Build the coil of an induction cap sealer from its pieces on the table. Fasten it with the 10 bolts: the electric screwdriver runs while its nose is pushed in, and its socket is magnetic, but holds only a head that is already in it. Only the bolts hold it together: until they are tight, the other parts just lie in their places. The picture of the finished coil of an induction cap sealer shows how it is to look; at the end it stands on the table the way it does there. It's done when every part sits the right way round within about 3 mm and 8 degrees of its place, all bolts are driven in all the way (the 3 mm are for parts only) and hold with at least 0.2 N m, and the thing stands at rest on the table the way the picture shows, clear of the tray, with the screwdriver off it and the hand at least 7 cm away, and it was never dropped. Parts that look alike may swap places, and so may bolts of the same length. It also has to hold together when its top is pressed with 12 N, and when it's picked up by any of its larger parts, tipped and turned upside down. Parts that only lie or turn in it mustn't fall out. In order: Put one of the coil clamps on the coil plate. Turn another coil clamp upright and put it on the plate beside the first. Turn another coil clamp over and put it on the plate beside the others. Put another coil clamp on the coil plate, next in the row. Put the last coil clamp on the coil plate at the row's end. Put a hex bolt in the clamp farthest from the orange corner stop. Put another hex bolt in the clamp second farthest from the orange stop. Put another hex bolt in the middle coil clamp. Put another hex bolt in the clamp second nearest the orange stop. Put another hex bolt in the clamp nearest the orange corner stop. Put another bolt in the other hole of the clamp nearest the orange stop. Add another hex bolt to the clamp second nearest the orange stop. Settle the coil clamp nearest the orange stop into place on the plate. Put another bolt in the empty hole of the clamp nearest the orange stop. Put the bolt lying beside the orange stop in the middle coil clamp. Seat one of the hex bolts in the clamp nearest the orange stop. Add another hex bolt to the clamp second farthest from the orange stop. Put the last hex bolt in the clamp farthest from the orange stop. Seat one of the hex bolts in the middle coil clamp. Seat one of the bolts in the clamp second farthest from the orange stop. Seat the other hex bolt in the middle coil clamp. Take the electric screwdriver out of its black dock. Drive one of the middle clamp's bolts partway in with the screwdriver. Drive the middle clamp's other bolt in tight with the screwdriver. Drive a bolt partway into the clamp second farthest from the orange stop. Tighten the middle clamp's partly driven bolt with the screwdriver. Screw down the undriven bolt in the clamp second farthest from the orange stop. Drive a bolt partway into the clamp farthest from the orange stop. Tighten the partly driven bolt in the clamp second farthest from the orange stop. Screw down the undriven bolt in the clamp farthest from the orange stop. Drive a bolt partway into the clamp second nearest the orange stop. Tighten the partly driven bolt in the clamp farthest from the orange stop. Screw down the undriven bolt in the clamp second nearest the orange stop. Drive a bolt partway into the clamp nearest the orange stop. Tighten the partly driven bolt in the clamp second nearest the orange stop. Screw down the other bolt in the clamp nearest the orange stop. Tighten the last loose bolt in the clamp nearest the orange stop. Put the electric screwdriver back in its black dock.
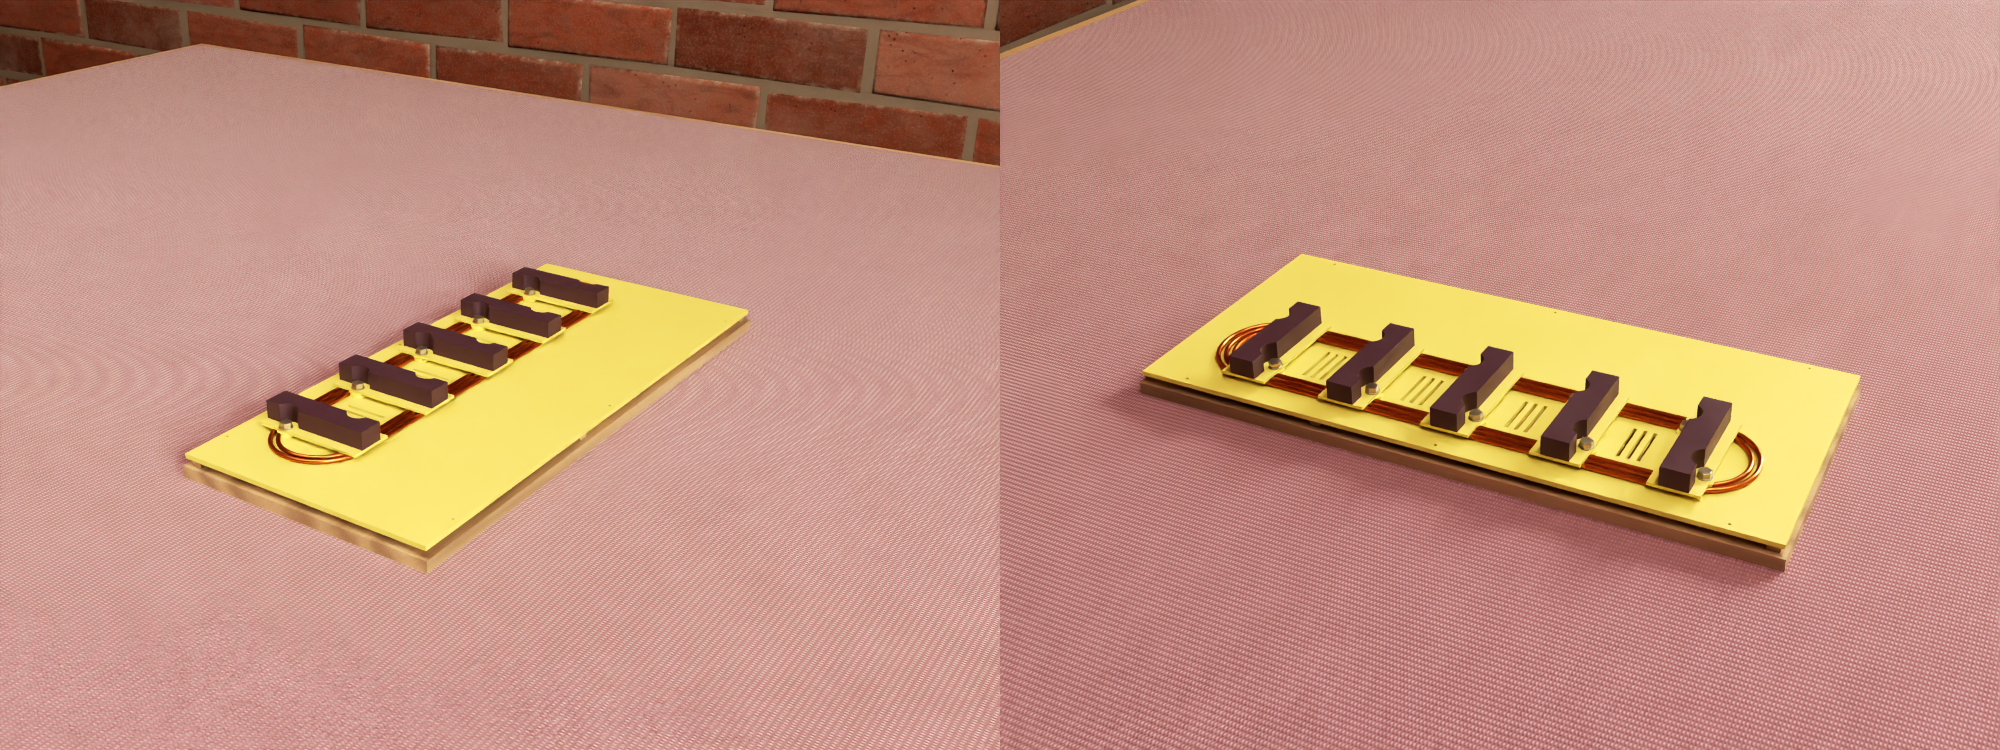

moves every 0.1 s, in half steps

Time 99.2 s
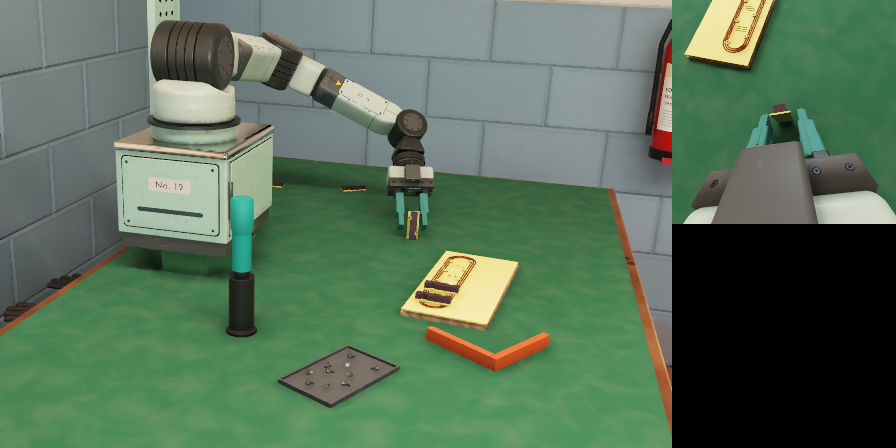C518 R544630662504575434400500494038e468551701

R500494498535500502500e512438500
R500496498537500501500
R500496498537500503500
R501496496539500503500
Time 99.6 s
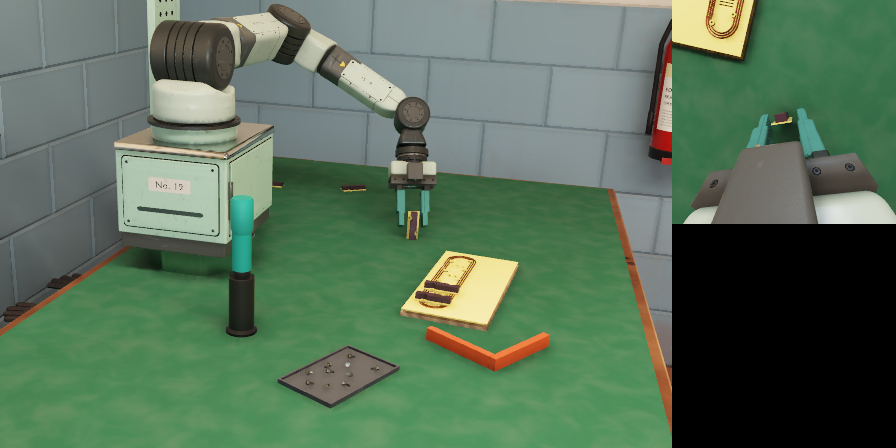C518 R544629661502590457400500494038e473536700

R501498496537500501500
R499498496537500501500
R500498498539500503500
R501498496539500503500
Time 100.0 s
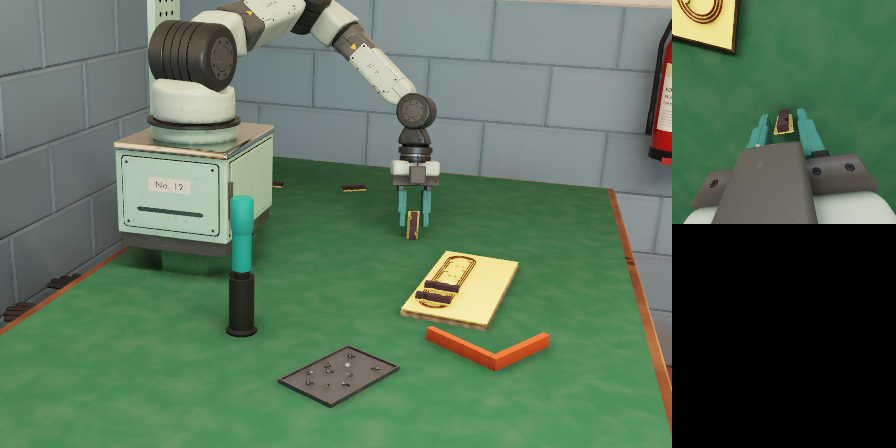C518 R544629660501599484400500494038e484519692

R501500496537500503500e561448444
R501502496537500503500
R499502496539500503500
R501502496539500503500e559480436
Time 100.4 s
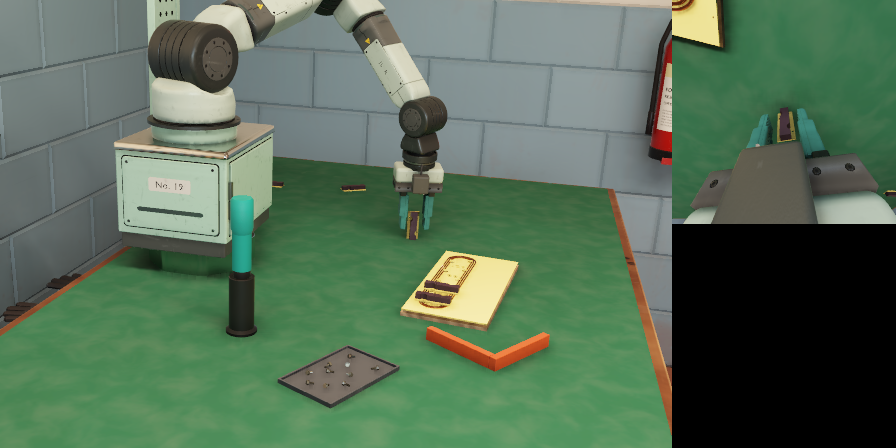C518 R544629659499599513400500495038e497509678

R501502496539498503500
R502502498539498503500
R502502498539500503500
R500504498537500503500
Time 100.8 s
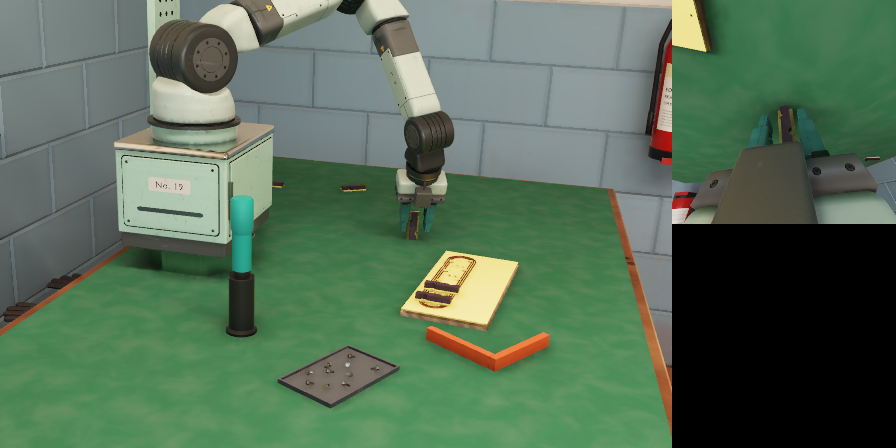C518 R544630659498593537400500494038e510509664

R500506498537500503500
R500506498537500503494e544532443
R500506498537500503500
R500504500537500501500
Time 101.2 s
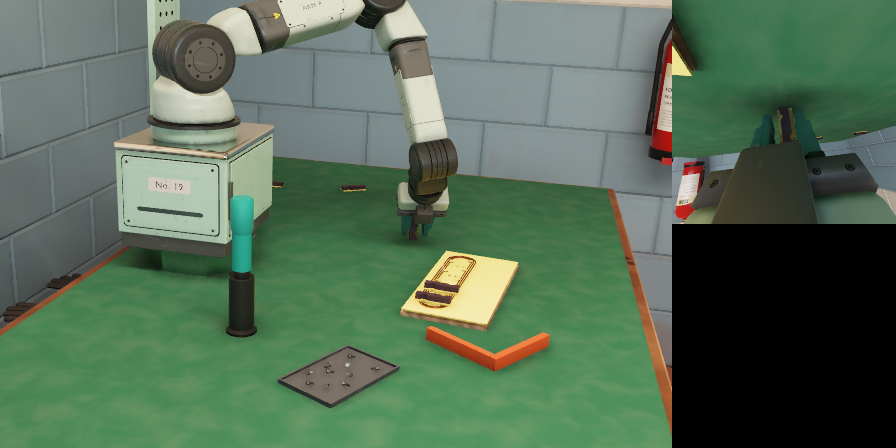C518 R544631658496576564400500494032e520515651

R498502500531500500500
R498502500521500502500
R500502500513500502500
hold
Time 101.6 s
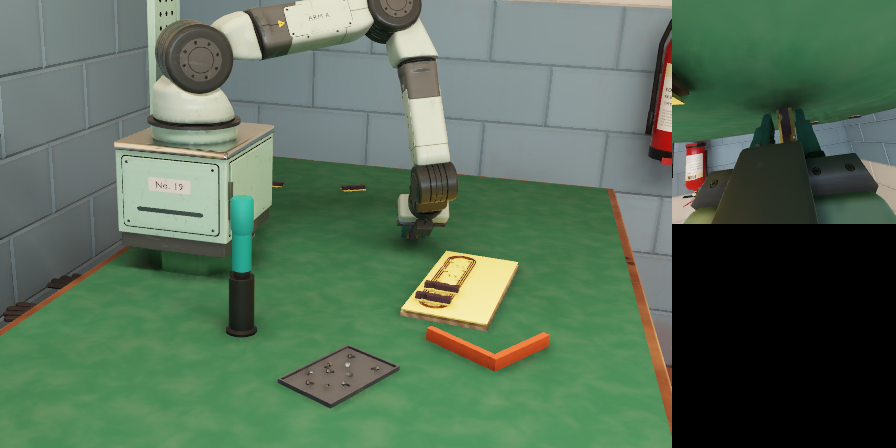C518 R544631659495564576400500494032e524521643

hold
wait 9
R500500500500500500493
hold
hold
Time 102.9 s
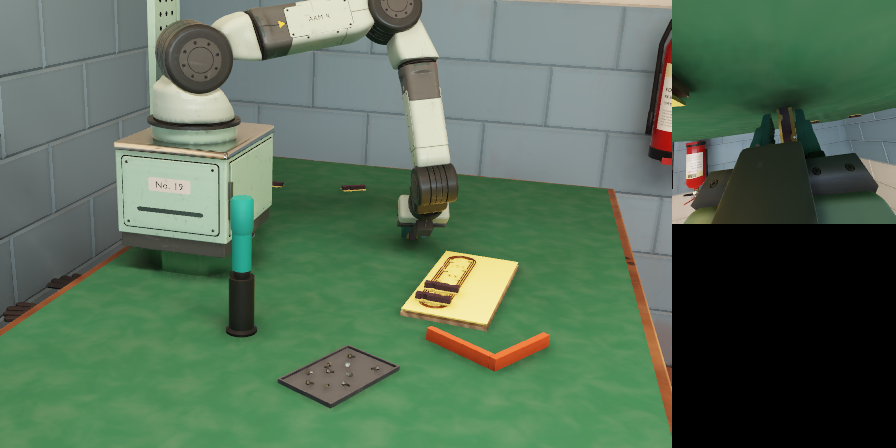C518 R544631658495564577400500494028e524521642

R500500500500500500493
R500500500500500500493
R500500500500500500493
R500500500500500500493
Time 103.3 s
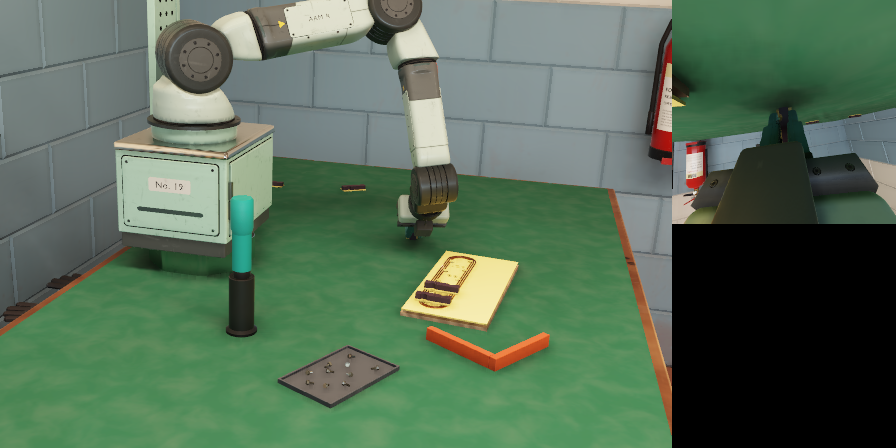C518 R544631658495564577400500494014e524521642

R500500500500500500495
hold
hold
R500500500500500500496
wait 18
R500492498
R500482498500502500500
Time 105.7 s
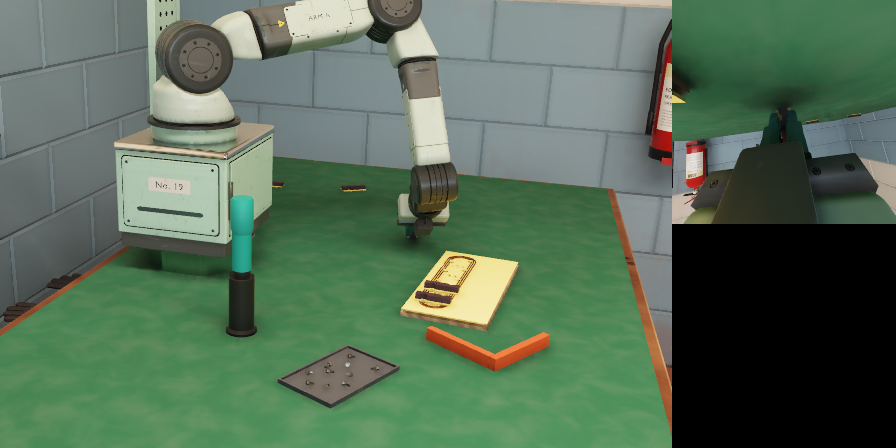C518 R544630658496564577400500494012e524520642

R501472486494510499500e487468508
R502468465484520501500
R503472453476530502500
R507480448468538504500
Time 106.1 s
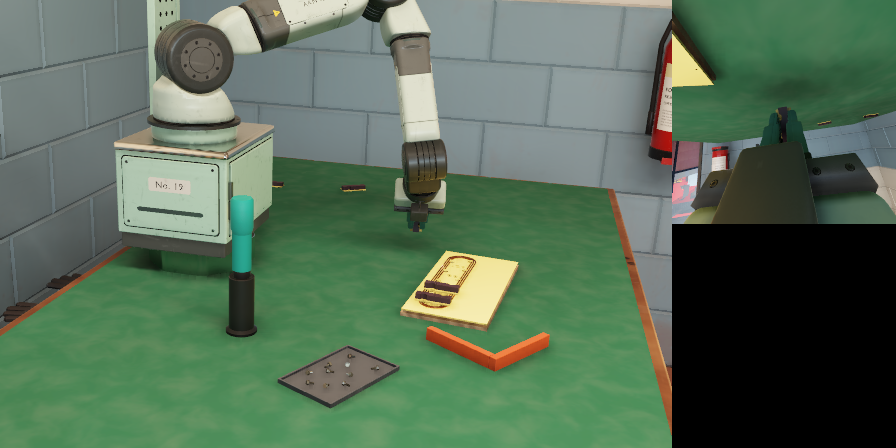C518 R545625652505572570400499508012e521511644

R505488448465542507500
R503492451465544509500e463458540
R503496453465544511500
R504496455466544514500
